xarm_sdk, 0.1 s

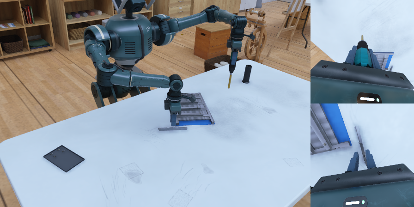R 517 -82 807, 0 1 -100, 84 -54 0, 22. L 470 377 998, 0 1 -100, 70 -71 -1, 34. Base. Camera 1356 -873 1575, -67 54 -50, 62 79 3
right.set_servo_cartesian([517.1, -81.9, 806.6, -179.9, -0.3, 57.6])
right.set_gripper_position(167)
left.set_servo_cartesian([470.1, 376.6, 998.0, -179.7, -0.3, 44.8])
left.set_gripper_position(260)
base.move(0.0, 0.0, 0.0)

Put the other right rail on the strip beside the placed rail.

right.set_servo_cartesian([517.8, -83.8, 795.6, -180.0, -0.4, 57.6])
left.set_servo_cartesian([469.8, 376.5, 999.5, -180.0, -0.3, 44.6])
left.set_gripper_position(2)
base.move(0.0, 0.1, 0.0)
